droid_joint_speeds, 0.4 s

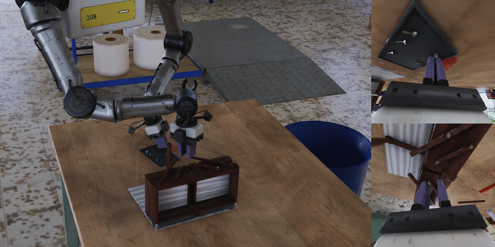R joints 35 -1 -58 76 26 -94 124, 474 59 220, 7 0 -100, 93 36 6, 20. L joints -24 31 -53 101 -24 -68 109, 108 209 28, 27 23 -93, -64 77 0, 2. Torso joints 583. Base. Camera 1778 -906 1174, -71 52 -46, 58 81 2

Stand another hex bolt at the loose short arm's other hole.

[0.17, 0.13, -0.33, 0.11, 0.25, 0.15, -0.98, 0.79, 0.20, 0.04, -0.30, 0.14, -0.09, -0.21, -0.56, 0.96, 0.001, 0.000, 0.000, 0.000]
